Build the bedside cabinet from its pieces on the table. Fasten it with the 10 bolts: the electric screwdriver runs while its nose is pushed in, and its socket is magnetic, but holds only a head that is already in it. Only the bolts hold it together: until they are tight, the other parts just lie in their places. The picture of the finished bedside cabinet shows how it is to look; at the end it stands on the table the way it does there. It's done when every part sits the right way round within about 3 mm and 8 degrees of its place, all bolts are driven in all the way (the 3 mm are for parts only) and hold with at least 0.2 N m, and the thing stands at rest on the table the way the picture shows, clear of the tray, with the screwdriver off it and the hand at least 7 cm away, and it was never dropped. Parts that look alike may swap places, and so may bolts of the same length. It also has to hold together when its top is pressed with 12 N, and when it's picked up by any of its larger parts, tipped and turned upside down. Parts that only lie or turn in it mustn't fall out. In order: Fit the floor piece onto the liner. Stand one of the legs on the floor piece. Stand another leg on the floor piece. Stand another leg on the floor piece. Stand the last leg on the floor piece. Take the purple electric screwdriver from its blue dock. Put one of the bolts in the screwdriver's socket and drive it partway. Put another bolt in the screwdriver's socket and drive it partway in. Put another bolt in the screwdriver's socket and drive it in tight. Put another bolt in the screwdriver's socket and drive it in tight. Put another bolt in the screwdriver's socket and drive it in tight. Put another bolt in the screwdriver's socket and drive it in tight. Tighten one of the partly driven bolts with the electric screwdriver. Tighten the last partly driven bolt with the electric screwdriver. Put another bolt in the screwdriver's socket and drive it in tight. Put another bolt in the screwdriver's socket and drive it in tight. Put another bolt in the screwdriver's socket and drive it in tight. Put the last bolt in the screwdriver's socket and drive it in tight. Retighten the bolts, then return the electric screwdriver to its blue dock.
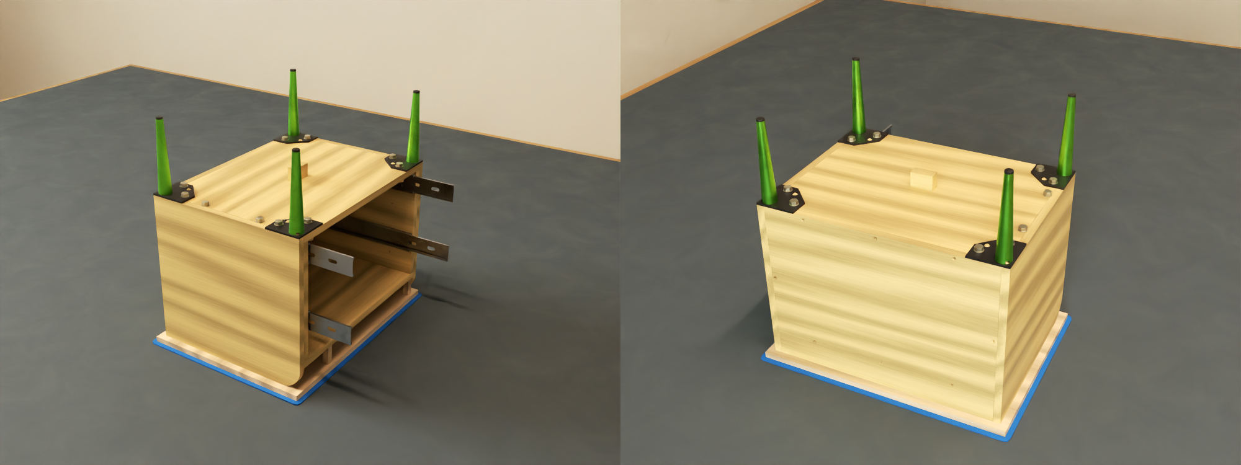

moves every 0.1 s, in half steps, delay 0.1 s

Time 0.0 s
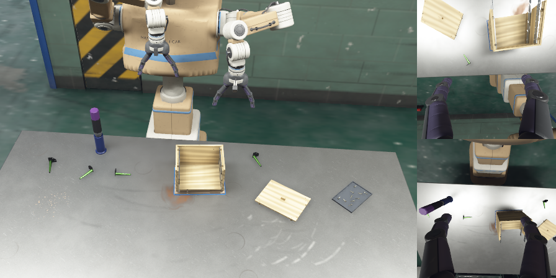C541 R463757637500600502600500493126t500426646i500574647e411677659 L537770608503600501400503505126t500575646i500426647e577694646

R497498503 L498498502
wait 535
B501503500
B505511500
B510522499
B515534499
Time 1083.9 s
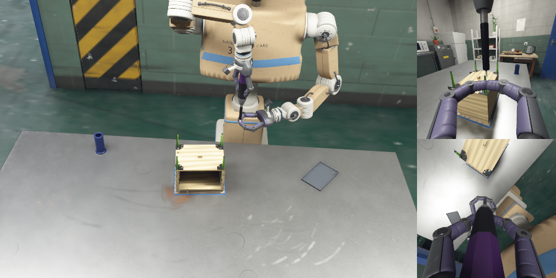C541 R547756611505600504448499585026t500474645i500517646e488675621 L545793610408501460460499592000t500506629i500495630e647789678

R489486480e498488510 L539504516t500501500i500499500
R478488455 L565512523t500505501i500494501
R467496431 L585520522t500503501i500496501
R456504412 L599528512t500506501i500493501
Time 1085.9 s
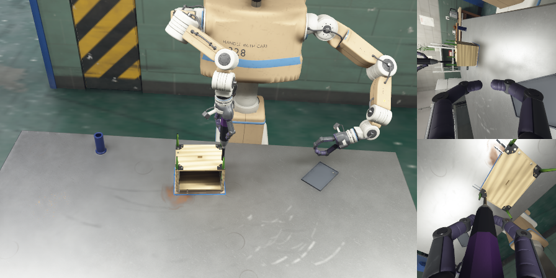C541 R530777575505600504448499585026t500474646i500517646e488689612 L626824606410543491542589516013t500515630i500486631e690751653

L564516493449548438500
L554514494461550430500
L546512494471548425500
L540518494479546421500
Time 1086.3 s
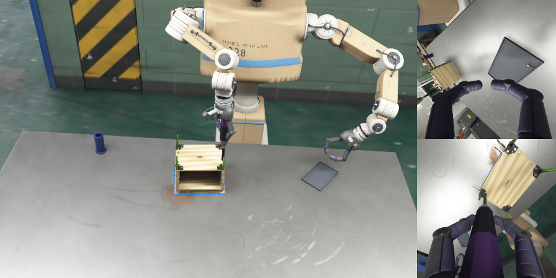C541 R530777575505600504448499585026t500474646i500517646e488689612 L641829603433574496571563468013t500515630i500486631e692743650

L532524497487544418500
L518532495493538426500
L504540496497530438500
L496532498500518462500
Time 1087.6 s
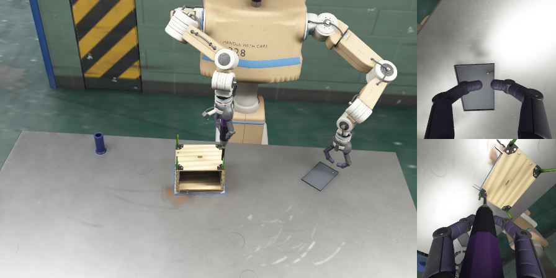C541 R530777575505600504448499585026t500474646i500517646e488689612 L651839601497600501574503433013t500515630i500486631e683747635

hold
hold
hold
hold
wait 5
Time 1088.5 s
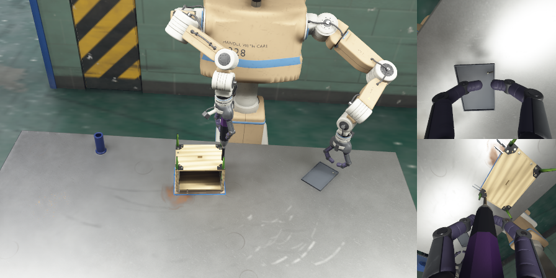C541 R530777575505600504448499585026t500474646i500517646e488689612 L651839601497600501574503433013t500515630i500486631e683747635

hold
hold
hold
hold
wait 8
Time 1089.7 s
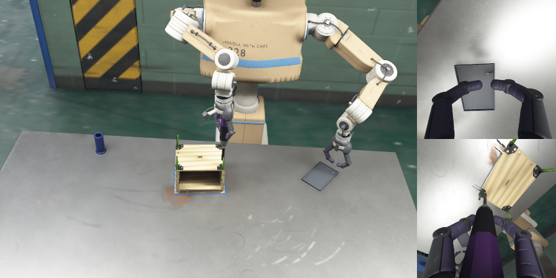C541 R530777575505600504448499585026t500474646i500517646e488689612 L651839601497600501574503433013t500515630i500486631e683747635

hold
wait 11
R498500502
R498502502
R498504502
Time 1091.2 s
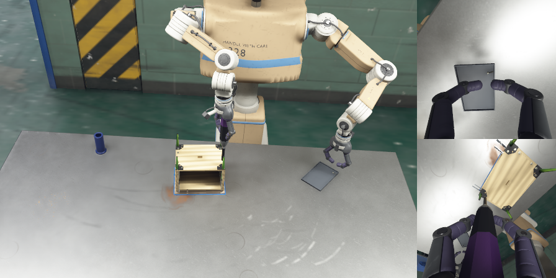C541 R530778575505600504448499585026t500474646i500517646e488689612 L651839601497600501574503433013t500515630i500486631e683747635

hold
R498500504
R498500504
R498500504
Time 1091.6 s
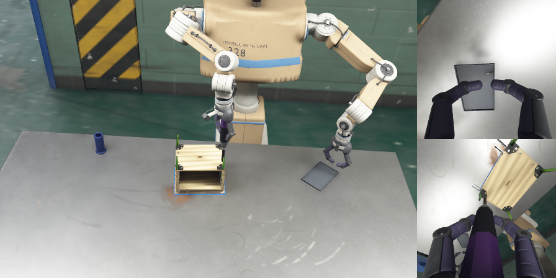C541 R530779575505600504448499585026t500474646i500517646e489690612 L651839601497600501574503433013t500515630i500486631e683747635

R496500502
R498498502
R498494504
R498496506
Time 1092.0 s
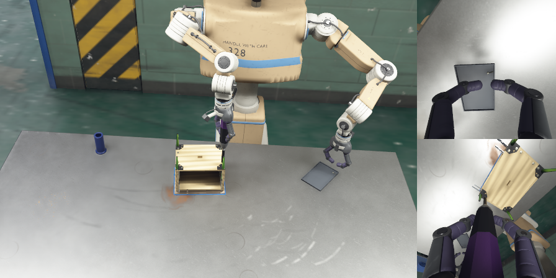C541 R530780575505600504448499585026t500474646i500517646e489691612 L651839601497600501574503433013t500515630i500486631e683747635

hold
hold
R496494502
R496496502
R496498502
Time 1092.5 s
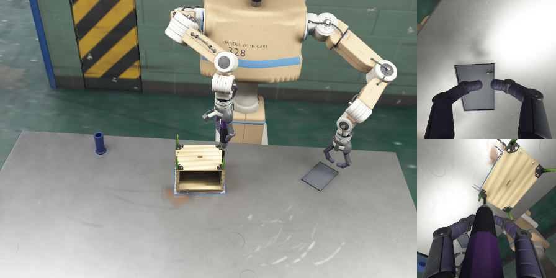C541 R530780575505600504448499585026t500474646i500517646e488691612 L651839601497600501574503433013t500515630i500486631e683747635

R496498502
hold
R498496502
R500498502
R500496502
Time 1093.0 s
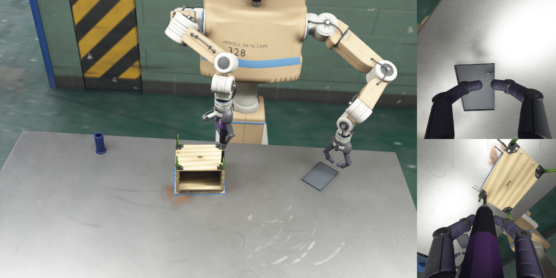C541 R530780574505600504448499585026t500474646i500517646e488691611 L651839601497600501574503433013t500515630i500486631e683747635

R500494504
R500496506
hold
hold
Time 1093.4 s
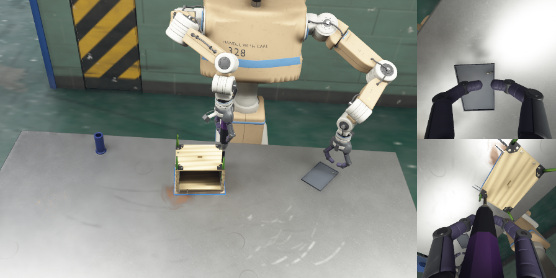C541 R530780575505600504448499585026t500474646i500517646e489691611 L651839601497600501574503433013t500515630i500486631e683747635

R496496504
R494498504
hold
R496496504
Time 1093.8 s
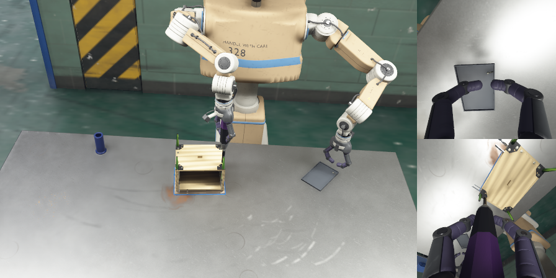C541 R530780575505600504448499585026t500474645i500517646e488691611 L651839601497600501574503433013t500515630i500486631e683747635

R496494504
R498496502
R498498502
hold
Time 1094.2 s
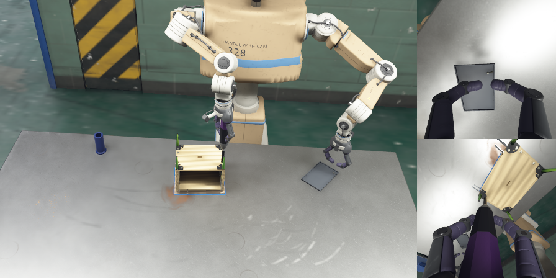C541 R530780575505600504448499585026t500474645i500517646e488691611 L651839601497600501574503433013t500515630i500486631e683748635

R498494504
hold
hold
hold
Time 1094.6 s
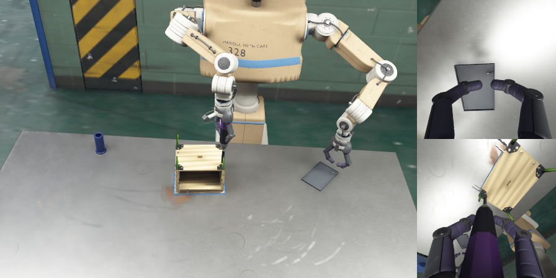C541 R530780575505600504448499585026t500474646i500517646e488691611 L651839601497600501574503433013t500515630i500486631e683747635

hold
Re497532488
hold
hold
hold
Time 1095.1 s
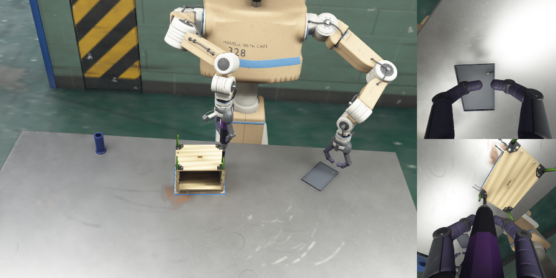C541 R530780575505600504448499585026t500474645i500517646e487695610 L651839601497600501574503433013t500515630i500486631e683748635

R498498504
L498498502
hold
R496496504
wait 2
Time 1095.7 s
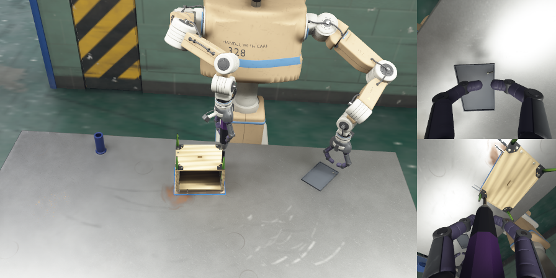C541 R530780575505600504448499585026t500474645i500517646e487695610 L651839601497600501574503433013t500515630i500486631e682748635

hold
hold
hold
R498496502
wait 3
R498494504 L498496502
R498488504
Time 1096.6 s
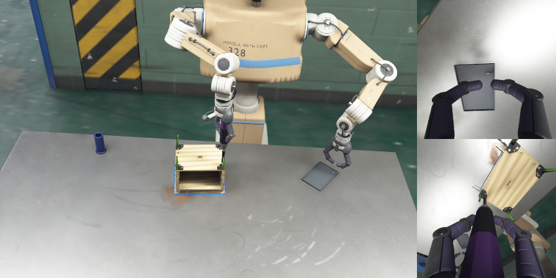C541 R530780575505600504448499585026t500474645i500517646e487695610 L651839601497600501574503433013t500515630i500486631e682748635

R498482504
R498480504
R498484504
R498488502e508492504
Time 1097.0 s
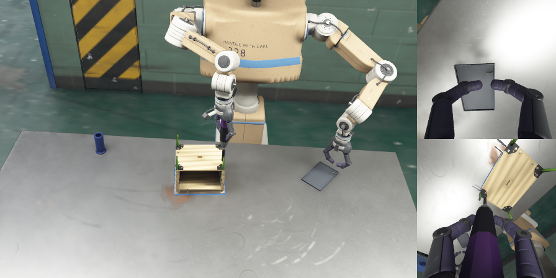C541 R530778575505600504448499585026t500474645i500517646e488694610 L651839601497600501574503433013t500515630i500486631e682748635

hold
hold
R496496504
hold
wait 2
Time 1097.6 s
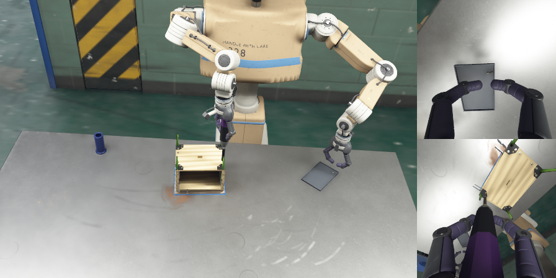C541 R530777574505600504448499585026t500474645i500517646e488693611 L651839601497600501574503433013t500515630i500486631e682748635

hold
hold
hold
hold
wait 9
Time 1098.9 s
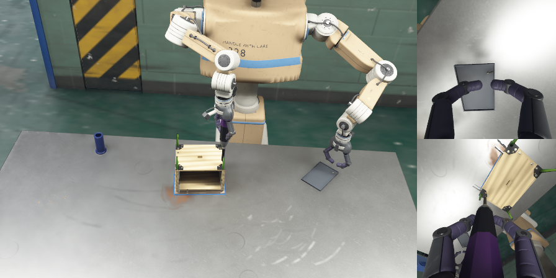C541 R530777574505600504448499585026t500474645i500517646e488693611 L651839601497600501574503433013t500515630i500486631e682748635

hold
hold
hold
hold
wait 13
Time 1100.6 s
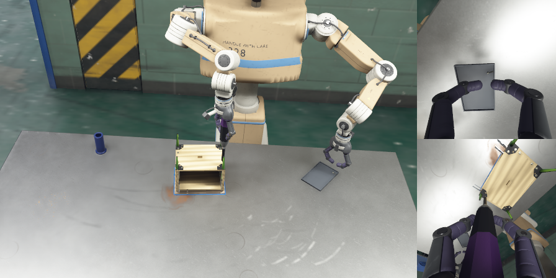C541 R530777574505600504448499585026t500474645i500517646e488693611 L651839601497600501574503433013t500515630i500486631e682748635

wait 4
R498498504
R498502504
R498504504
R496504504
